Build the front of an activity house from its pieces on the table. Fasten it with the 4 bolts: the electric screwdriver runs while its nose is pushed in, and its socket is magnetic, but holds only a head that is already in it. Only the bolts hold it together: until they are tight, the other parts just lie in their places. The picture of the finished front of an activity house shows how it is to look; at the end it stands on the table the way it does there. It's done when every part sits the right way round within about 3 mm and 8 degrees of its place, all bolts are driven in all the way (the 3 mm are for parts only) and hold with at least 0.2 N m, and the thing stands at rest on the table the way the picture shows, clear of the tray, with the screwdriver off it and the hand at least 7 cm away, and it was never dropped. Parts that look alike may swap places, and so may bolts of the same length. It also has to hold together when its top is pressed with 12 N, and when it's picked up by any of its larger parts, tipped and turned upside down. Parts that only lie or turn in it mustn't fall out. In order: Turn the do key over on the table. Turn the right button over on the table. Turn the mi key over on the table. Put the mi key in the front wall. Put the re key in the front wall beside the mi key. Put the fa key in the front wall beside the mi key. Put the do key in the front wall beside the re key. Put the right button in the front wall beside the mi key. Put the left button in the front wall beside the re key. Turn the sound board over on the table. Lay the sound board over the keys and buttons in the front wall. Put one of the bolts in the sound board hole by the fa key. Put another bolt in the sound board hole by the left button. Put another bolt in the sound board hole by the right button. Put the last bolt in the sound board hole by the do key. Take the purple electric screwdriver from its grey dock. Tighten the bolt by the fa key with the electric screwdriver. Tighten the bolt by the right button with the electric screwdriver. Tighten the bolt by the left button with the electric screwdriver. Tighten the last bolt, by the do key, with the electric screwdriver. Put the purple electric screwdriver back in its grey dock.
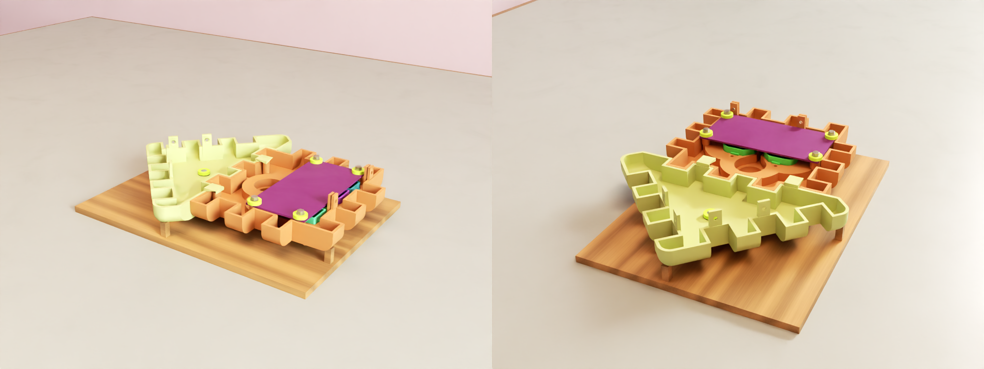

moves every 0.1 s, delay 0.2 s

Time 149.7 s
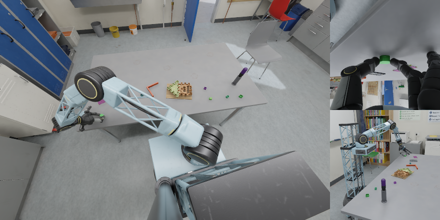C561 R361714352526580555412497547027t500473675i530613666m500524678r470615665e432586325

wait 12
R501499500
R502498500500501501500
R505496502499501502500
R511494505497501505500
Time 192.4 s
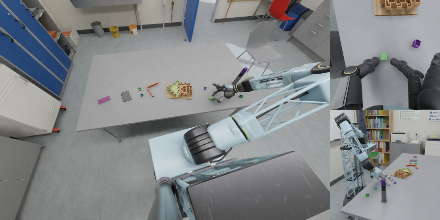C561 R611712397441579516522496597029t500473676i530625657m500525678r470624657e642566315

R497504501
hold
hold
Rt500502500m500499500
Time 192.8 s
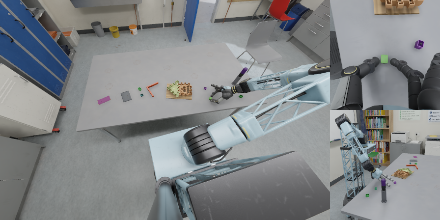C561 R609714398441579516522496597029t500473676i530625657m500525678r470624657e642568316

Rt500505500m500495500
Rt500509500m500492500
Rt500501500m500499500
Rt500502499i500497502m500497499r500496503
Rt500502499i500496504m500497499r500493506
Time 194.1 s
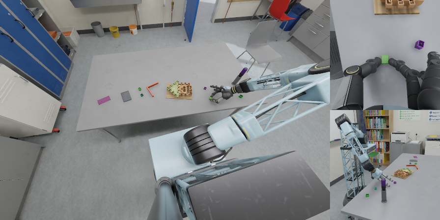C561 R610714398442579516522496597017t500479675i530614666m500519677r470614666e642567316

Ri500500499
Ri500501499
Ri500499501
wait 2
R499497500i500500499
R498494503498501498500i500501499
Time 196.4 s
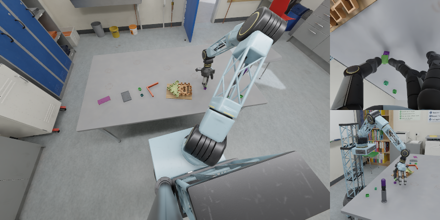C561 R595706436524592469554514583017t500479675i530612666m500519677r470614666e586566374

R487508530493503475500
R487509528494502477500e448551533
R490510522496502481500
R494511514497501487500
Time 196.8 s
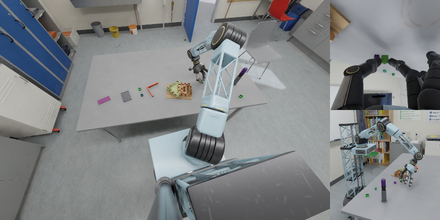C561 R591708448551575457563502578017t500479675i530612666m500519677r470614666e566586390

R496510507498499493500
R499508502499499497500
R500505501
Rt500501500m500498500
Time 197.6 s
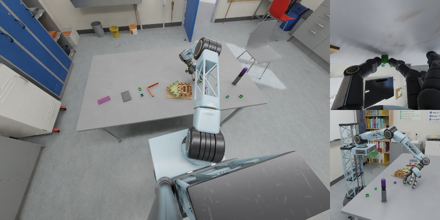C561 R588713454561564454563495577017t500479676i530612666m500519678r470614666e557598395

Rt500498500
Rt500496500m500503500
Rt500496500i500506496m500503500r500505496
Ri500508495m500503500r500508494
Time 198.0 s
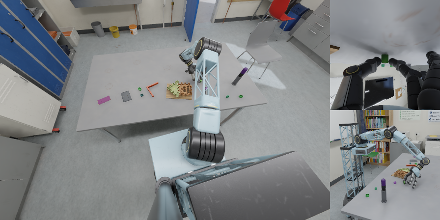C561 R588713454561564454563495577021t500477676i530612666m500521678r470614666e557598395

Rt500498500i500508494r500509493
Ri500507495m500502500r500506495
Rt500499500r500503497
Ri500504497
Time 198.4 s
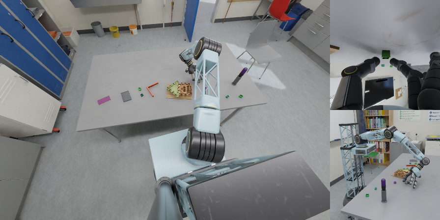C561 R588713454561564454563495577027t500474676i530620661m500524678r470622659e557598395

Rr500503497
Rr500505496
hold
hold
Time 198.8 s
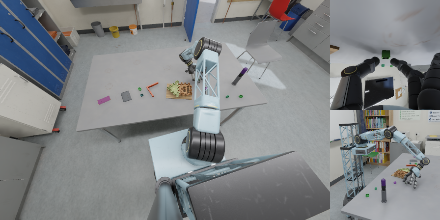C561 R588713454561564454563495577029t500473676i530625657m500525678r470622660e557598395

Rr500501499
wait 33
R499499500
R498497501
R496493502501500500500
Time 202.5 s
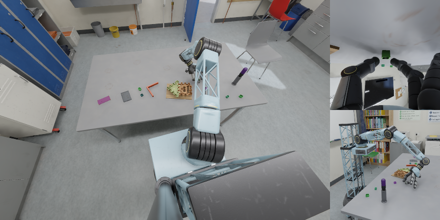C561 R588713454561564454563495577029t500473676i530625657m500525678r470625657e557598395

R495489504501500501500
R496487503504500504500
R499487501507500508500
R503488497512499514500e533456481
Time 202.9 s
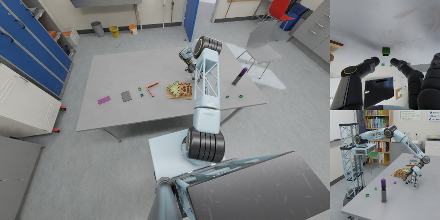C561 R587709455560567456563494577029t500473676i530625657m500525678r470625657e558594394

R505492495517499519500
R507495494519500522500
R507497493519500522500
R507498494518500522500
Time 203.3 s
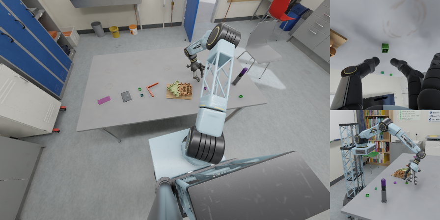C561 R588707454542587474564492577029t500473676i530625657m500525678r470625657e574574383

R508498493517500521500e546470462
R508499493517500521500e540474463
R506499494517500521500e537479465
R507499494516500520500e539487466
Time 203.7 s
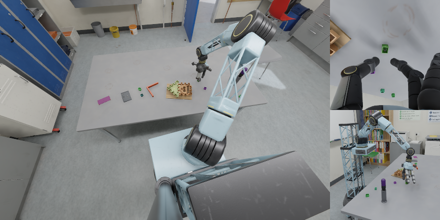C561 R590706452514599498565492575029t500473676i530625657m500525678r470625657e591560368

R508500494515500519500e545496466
R508501494515500519500e549505466
R507501495514500518500
R506501495513500517500e555521464
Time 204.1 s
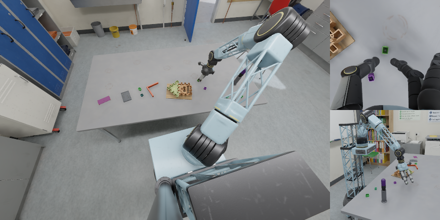C561 R592706450487597521567493574029t500473676i530625657m500525678r470625657e608557354

R507501495512500516500
R506502495512500516500e557536460
R506502496512500516500e555543459
R505502497510500513500e544540465
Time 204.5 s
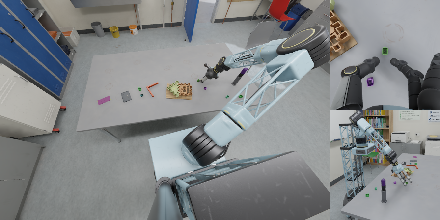C561 R594706449466587537568495573029t500473676i530625657m500525678r470625657e630568339

R503501497507500509500
R501500498504500505500
hold
hold
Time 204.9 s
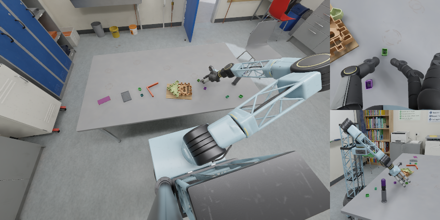C561 R595706448456577546568496573029t500473676i530625657m500525678r470625657e642579328

R499501500500500501500
hold
R500500500
hold
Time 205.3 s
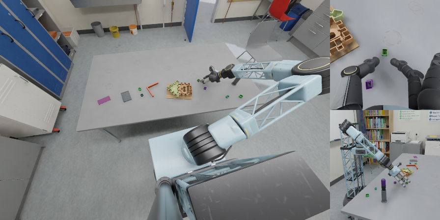C561 R595706448455577546568497573029t500473676i530625657m500525678r470625657e643580328

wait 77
Rt500495502m500505502
Rt500476507m500523506
Rt500457506m500541505
Rt500444500m500555499
Rt500451494m500545495
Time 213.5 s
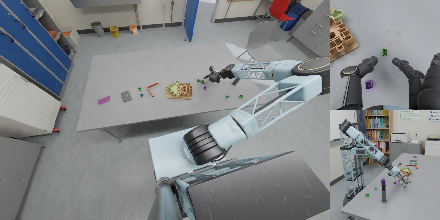C561 R595706448455577546568497573067t500455682i530625657m500545684r470625657e643580328

Rt500470493m500528494
Rt500485495
hold
Rt500497499
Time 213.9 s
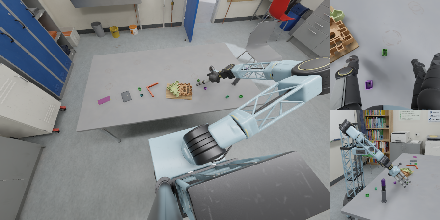C561 R595706448455577546568497573152t500410677i530625657m500589679r470625657e643580328

hold
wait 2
Rt500504500m500497500
R499499500499500499500t500507500m500494500
R498499501498500498500t500510500m500491500
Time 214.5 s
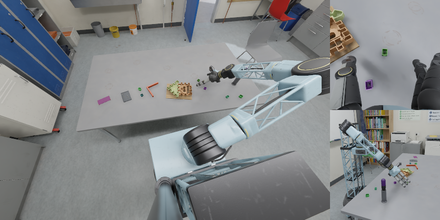C561 R595706448455577546568497573152t500408676i530625657m500590678r470625657e643580328

R497498502496500497500t500510499m500490500
R497498503495500495500t500509499m500489499
R496497504494500493500t500508499m500489499
R495497504493500493500t500507500m500489500
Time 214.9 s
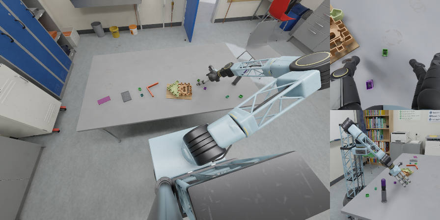C561 R595706449458581542568498573134t500420676i530625657m500577678r470625657e638574333

R495497505492500493500t500506500m500490500
R495497505492500493500t500507500m500489500
R494497505492500492500t500507500m500489500
R495497504493501492500t500508499m500488500
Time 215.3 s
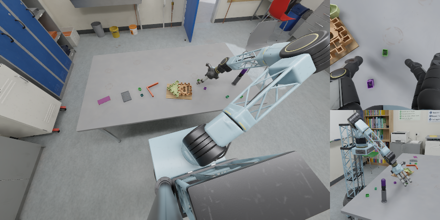C561 R593705450466588533568499573113t500427676i530625657m500564678r470625657e624565344

R496496504493501492500t500508499m500488500
R496496504492500492500t500509500m500488499
R495497504492500493500t500509500m500488493
R495499505493500493500t500509500m500489488
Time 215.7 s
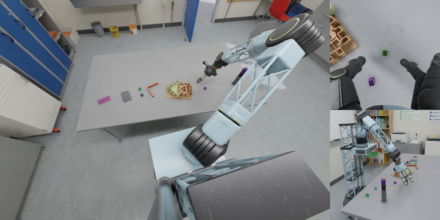C561 R591704452476594523569500573091t500436676i530625657m500550678r470625657e609557353

R496501503494500494500t500510500m500489485
R496502504495500494500t500510500m500490488
R497503503495500495500t500509497m500490493
R497504503495500495500t500510492m500490497
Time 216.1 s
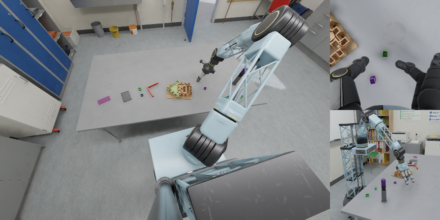C561 R590704453485598514569500572065t500446676i530625657m500535663r470625657e599556360

R498505502496500495500t500511487m500494499
R498505502496500496500t500511484m500495500
R497504503496501496500t500511488m500496500
R498505503496501496500t500509493
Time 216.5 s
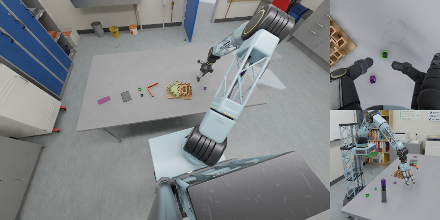C561 R589706454491599508569501572042t500460664i530625657m500526660r470625657e592557365

R497505502496500495500t500507498
R498504503496500496500t500506500
R497504503497500497500t500505501
R498504501498500497500t500503501m500499500
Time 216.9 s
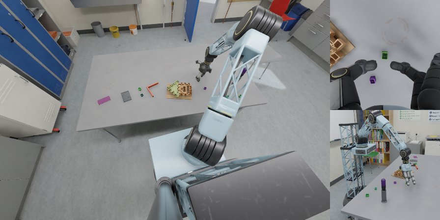C561 R588708455497600502570501572030t500470657i530625657m500523660r470625657e585559370

R498502501498500498500t500505499i500498502m500493497r500496503
Rt500508497i500494505m500487494r500493506
Rt500509496i500491508m500486493r500493506
Rt500500501i500502498m500506503r500503497
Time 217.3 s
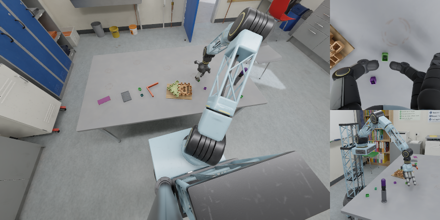C561 R588709456499600499570501571019t500475657i530623659m500517657r470622659e583561372

hold
hold
Rr500503498
hold
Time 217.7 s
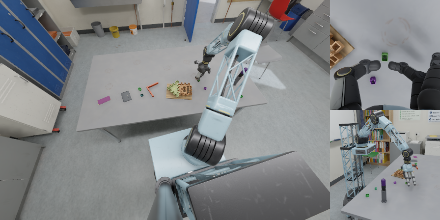C561 R587709456499600499570501571022t500476657i530624658m500522660r470624657e583561372

hold
hold
hold
hold
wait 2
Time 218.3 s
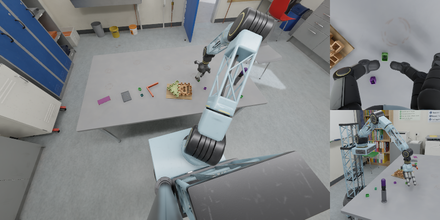C561 R587709456499600499570501571024t500475658i530625657m500523660r470625657e583561372

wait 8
R500501500
R500505500
R499509500501500499500
R499513500
R499514500
R500512500
